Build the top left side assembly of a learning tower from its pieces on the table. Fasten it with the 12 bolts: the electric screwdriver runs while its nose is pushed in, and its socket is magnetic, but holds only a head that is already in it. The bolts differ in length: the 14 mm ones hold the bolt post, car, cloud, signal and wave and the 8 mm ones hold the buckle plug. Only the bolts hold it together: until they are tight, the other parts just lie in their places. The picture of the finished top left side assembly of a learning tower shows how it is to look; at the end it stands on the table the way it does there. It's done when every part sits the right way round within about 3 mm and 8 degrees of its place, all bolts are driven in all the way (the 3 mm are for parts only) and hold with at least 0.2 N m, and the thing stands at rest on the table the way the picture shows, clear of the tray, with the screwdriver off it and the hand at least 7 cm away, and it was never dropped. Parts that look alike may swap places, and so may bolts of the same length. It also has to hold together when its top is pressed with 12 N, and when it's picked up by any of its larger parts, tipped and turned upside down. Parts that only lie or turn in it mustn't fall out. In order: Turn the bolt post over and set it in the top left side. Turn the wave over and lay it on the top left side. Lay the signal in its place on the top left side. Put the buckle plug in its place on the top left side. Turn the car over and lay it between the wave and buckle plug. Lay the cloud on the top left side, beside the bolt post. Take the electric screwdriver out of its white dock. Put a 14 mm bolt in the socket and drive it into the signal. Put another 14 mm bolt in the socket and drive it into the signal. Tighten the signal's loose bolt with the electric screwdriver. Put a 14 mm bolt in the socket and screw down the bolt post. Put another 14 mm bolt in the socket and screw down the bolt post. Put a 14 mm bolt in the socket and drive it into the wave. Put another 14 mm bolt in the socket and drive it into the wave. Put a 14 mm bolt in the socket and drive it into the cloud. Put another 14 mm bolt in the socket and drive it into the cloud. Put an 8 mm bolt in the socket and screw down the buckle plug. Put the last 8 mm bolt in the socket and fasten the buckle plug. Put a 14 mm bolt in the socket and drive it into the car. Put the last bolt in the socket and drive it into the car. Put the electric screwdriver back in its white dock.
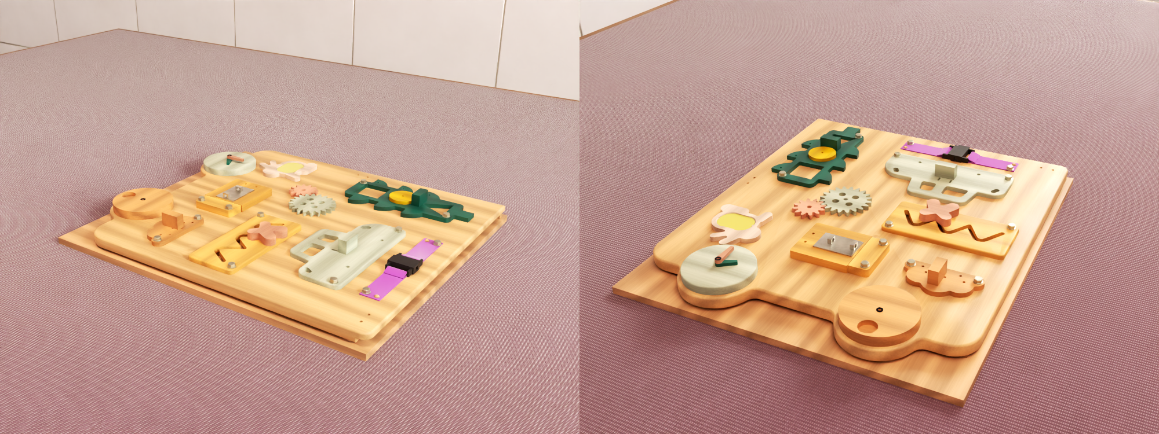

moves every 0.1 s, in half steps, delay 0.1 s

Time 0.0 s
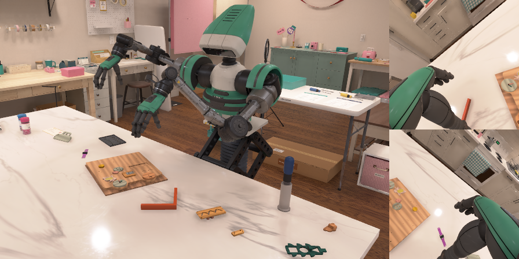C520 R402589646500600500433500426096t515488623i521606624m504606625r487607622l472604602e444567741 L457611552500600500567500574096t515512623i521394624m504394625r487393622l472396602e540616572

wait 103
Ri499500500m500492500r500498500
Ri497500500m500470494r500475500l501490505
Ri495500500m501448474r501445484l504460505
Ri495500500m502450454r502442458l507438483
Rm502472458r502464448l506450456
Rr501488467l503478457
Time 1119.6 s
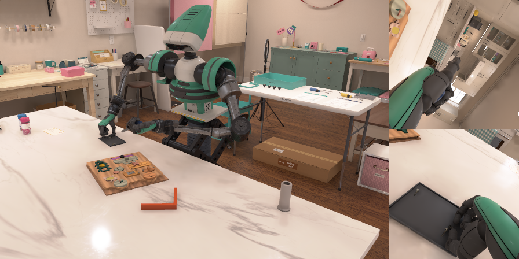C520 R379680705515598485429501430003t518533607i519561608m506543575r490540566l479539560e398585800 L431612602435425485546446571000t564405580i522463573m505463574r489470566l472461571e554636628

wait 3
R501500502
R501502502
R500504500
R500504500
Rt500504500i500495500
R501504502 L500498500
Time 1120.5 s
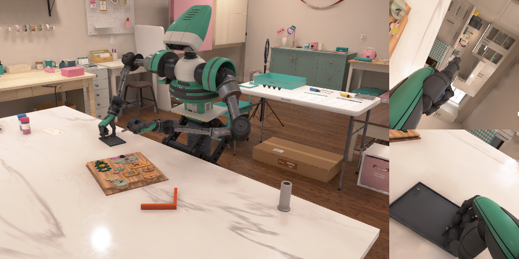C520 R379681705515598485429500430003t518534606i519560608m506543575r490540566l479539560e398585800 L431612602435425485546446571000t564405580i522463573m505463574r489470566l472461571e554636628

Ri500495500
R501504502t500502500i501495500
Ri501495500
Rt500502500
Rt500503500
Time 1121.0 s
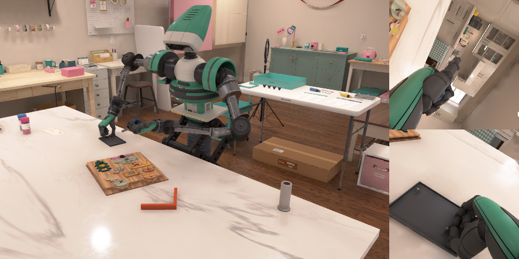C520 R379681705515598485429500430000t518538606i520553608m506543574r490540566l479539560e398586799 L431612602435425485546446571000t564405580i522463573m505463574r489470566l472461571e554636628

Rt500499500
Rt500501498i500497498m500500498r500501498l500500498
Rm500500497r500500497
Rt500503499m500500497r500500497l500500497
Rm500500497r500500497
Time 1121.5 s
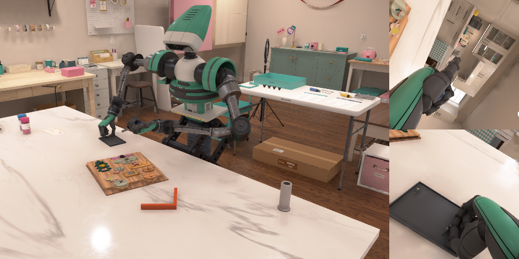C520 R379681705515598485429500430000t518538605i519551607m506543573r490540565l479539558e398586799 L431612602435425485546446571000t564405580i522463573m505463574r489470566l472461571e554636628

Rm500500497r500500497l501500498
Rm500500497r500500497l501501498
Rm500500497l500501498
Rm500500497r500501498
Rl500501498
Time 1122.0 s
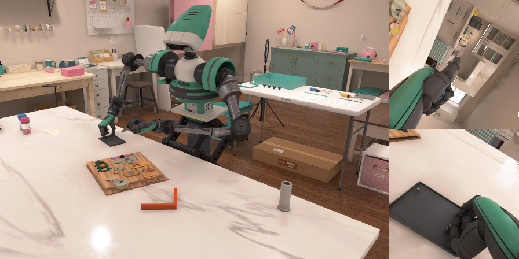C520 R379681705515598485429500430000t518538605i519552607m506543568r491540560l479540554e398586799 L431612602435425485546446571000t564405580i522463573m505463574r489470566l472461571e554636628

R501500502m500501498
Rr499501499
hold
R500496500
R500494500
R500486500
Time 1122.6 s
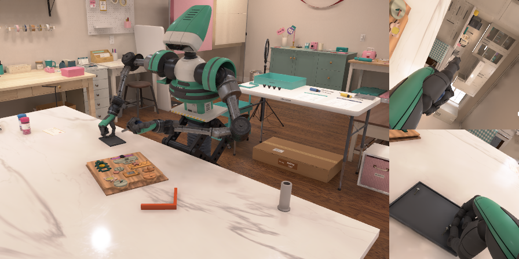C520 R379680705515598486429501430000t518539606i519552607m506545565r490542559l479541553e398585800 L431612602435425485546446571000t564405580i522463573m505463574r489470566l472461571e554636628

R500480500
R500474500
R502474499
R502478499
R500484500
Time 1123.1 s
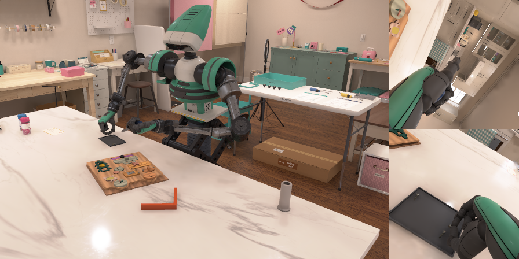C520 R379675705515598485429501430000t518539606i519552607m506545565r490542559l479541553e400583801 L431612602435425485546446571000t564405580i522463573m505463574r489470566l472461571e554636628

R501490502
hold
hold
R500500500
hold
R500500500
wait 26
R501498497
R505496487497500499500
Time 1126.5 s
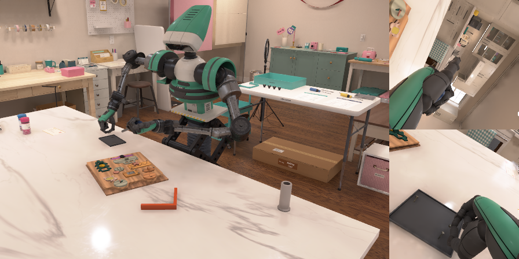C520 R379673705515598485429501430000t518539606i519552607m506545565r490542559l479541553e400582802 L431612602435425485546446571000t564405580i522463573m505463574r489470566l472461571e554636628

R511494472494500496500
R520488450487502491500
R525484429483504488500
R530482416480504487500
R533482410479502486500
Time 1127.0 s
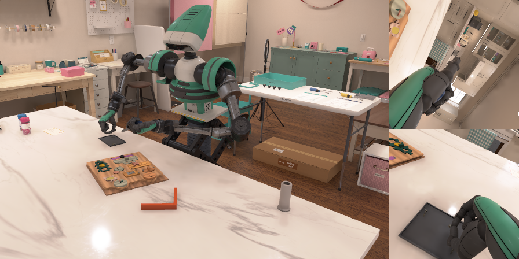C520 R384671695521595477428499431000t518539606i519552607m506545565r490542559l479541553e397586798 L431612602435425485546446571000t564405580i522463573m505463574r489470566l472461571e554636628

R535482409479502484500
R534480412477504485500
R534480412477504485500
R533480410479504484500
R531482413479504486500
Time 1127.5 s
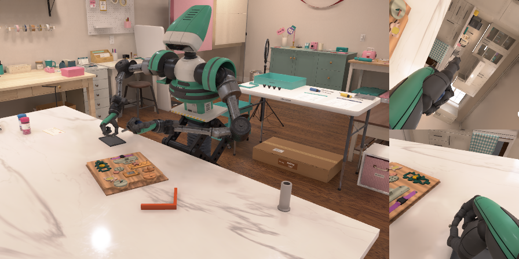C520 R394666669533585459426496433000t518539606i519552607m506545565r490542559l479541553e389596785 L431612602435425485546446571000t564405580i522463573m505463574r489470566l472461571e554636628

R528484421480504487500e485534447
R523488442485502492500i501497499
R515490463490502494500
R508496485
Ri500496498
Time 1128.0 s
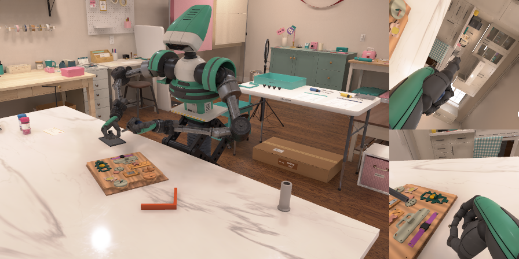C520 R401662651541574446424495436000t518539606i520551608m506545565r490542559l479541553e386604773 L431612601435425485546446571000t564405580i522463573m505463574r489470566l472461571e554636628

R498500501498500501500
hold
hold
Rt500504498
hold
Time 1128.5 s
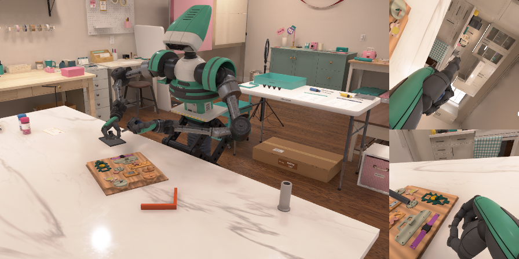C520 R401662650541573445423495436000t517538606i519551608m506544565r490542559l479541553e386605773 L431612602435425485546446571000t564405580i522463573m505463574r489470566l472461571e554636628

hold
hold
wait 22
L499498503
L495498512500496496500
L490500525496490488500
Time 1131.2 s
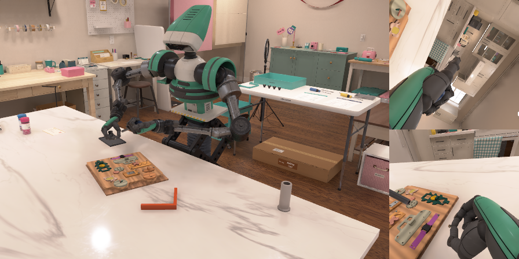C520 R401662650541573445423495436000t517538606i519551608m506544565r490542559l479541553e386605773 L430612602435425485545446571000t564405580i522463573m505463574r489470566l472461571e554636628

L481504543494484483500
L474506555491478478500
L466508562490478476500
L464510558492480479500
L469512546493484486500
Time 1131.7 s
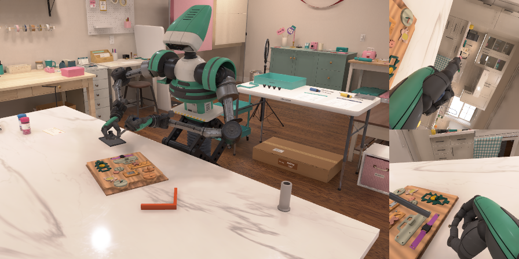C520 R401662650541573445423495436000t517538606i519551608m506544565r490542559l479541553e386605773 L423614615426437478523446581000t564405580i522463573m505463574r489470566l472461571e545642632

L478512531496490491500
L487510518
R502498499 L494506510
hold
hold
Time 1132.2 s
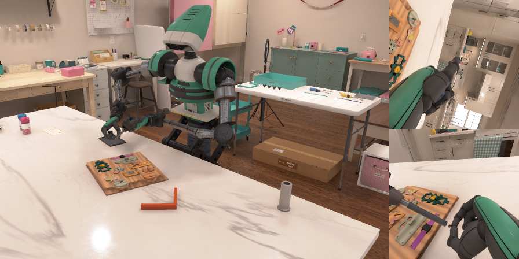C520 R401662650541573445423495436000t517538606i519551608m506544565r490542559l479541553e386605773 L419618621424440475514447584000t564405580i522463573m505463574r489470566l472461571e537646637

R501498502
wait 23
R501498497
R502496495
R503496496
R504498498
R504498498
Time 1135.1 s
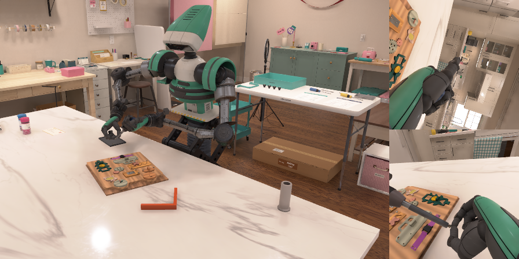C520 R401661650541573445423495436000t517538606i519551608m506544565r490542559l479541553e386605772 L419618620424440475514447583000t564405580i522463573m505463574r489470566l472461571e537646637

R502496499
R502496499
R502498499
Rt501503499
hold
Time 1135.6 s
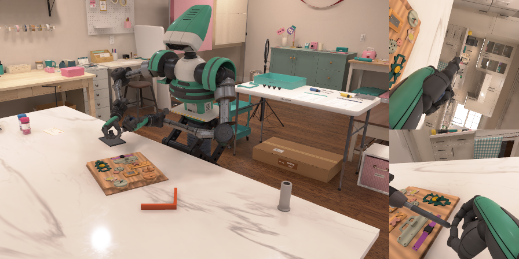C520 R402661649541573445423495436000t517538606i519551608m506544565r490542559l479541553e386605772 L419617620424440475514447584000t564405580i522463573m505463574r489470566l472461571e537646637

hold
R500498500
hold
hold
R502498499
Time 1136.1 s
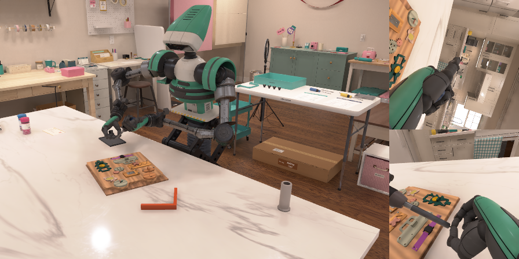C520 R402661649541573445423495436000t518538606i519551608m506544565r490542559l479541553e386605772 L419617620424440475514447584000t565405580i522463573m505463574r489470566l472461571e537646637

hold
hold
hold
hold
Rt501504498
hold
hold
hold
hold
hold
hold
hold
Lm500499494
hold
hold
hold
hold
hold
hold
hold
hold
Lr500499495
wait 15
Ri501497498
hold
Rt500502499i500498499
Rt500501500i499500500
Rt500499500i499501500
Rt500498500i500502500
Rt500497500i499503500 L500498500
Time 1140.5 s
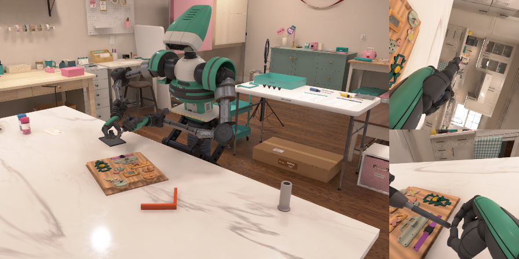C520 R402660649541573445424495436000t517538607i519551608m506544565r490542559l479541553e386605772 L419618620424440475514447584000t565405580i522463573m505463573r489470566l472461571e537646637

Rt500496500i499506500m500500501r500500501l500500501
Rt500498500m500500502r500500503l500499504
Rt501500500m500497505r500500504
Rt501499500i500503500m500498505l500500503
Rt500499500m500499504r500500502l500500502
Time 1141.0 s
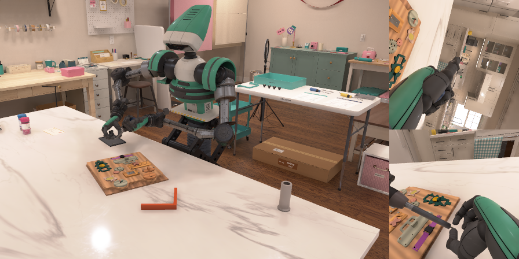C520 R402660649541573445423495436001t517535607i518558608m506543568r490541561l479540556e386605772 L419618620424440475514447583000t565405580i522463573m505463573r489470566l472461571e537646637

Rr500500502
Rm500500502r500500502l500500501
Rm500500502l500500501 L502496499
Rm500501502r500499501 L504492496
Rr500499501l500499501 L507488496498500496500e505492487
Rm500501501r500499501 L508482498496498491500
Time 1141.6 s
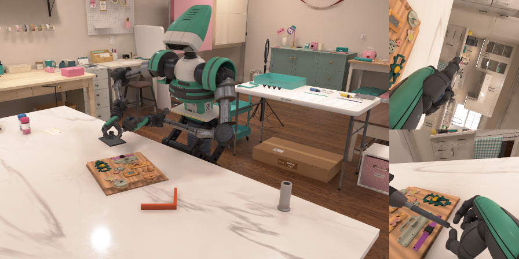C520 R402660649541573445423495436003t517534607i518560608m506542573r490541565l478540558e386605772 L419617620424440475514447583000t565405580i522463573m505463573r489470566l472461571e537646637

R500500504 L505476502490496485500
R493500512 L501474511482492478500
R486502525 L496476520477492471500
R478506542 L490480525474490466500
R473508554 L486484529473490464500
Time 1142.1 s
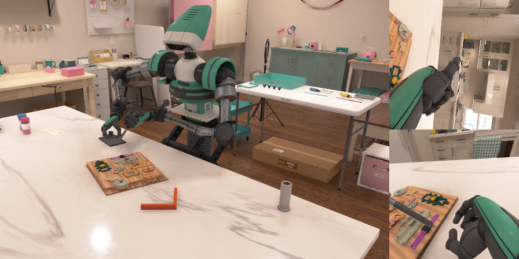C520 R400661652541573445423495436003t517534607i518560608m506543574r490540566l478539559e386604775 L419612622415451479502457590000t565405580i522463573m505463573r489470566l472461571e536644634

R467508559 L482490531473490464500e466494495
R469500554501498502500 L479498530474490466500
R475488539501494506500 L478504529474490466500
R484472517502490513500 L478510527476490465500
R494454492504486518500 L479518521478492469500
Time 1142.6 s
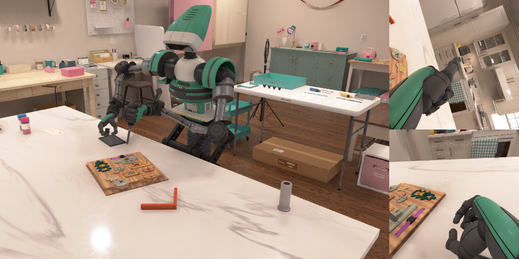C520 R392661665540574446425493435003t517534607i518560608m506543574r490540566l478539559e389596786 L414612630405476479483483597000t565405580i522463573m505463573r489470566l472461571e528643633

R503442474504482522500 L484526517481494476500e480498501
R507436465503478525500 L490534512488496486500
R510438462504476527500 L496534504496498491500
R513440458505474529500 L498524501
R519448453505470533500e478490455 L500514500
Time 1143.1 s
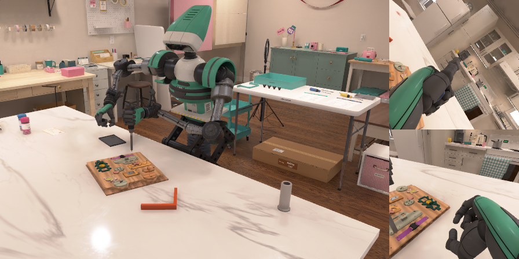C520 R392647659532583455440481422003t517534607i518560608m506543574r490540566l478539559e387593783 L410620634403492476476501597000t565405580i522463573m505463573r489470566l472461571e523644635

R522466449504466536500
R525486447502462535500 L502502499499500498500
R529512450501460533500
R529532454500462531500
R528546462498464528500
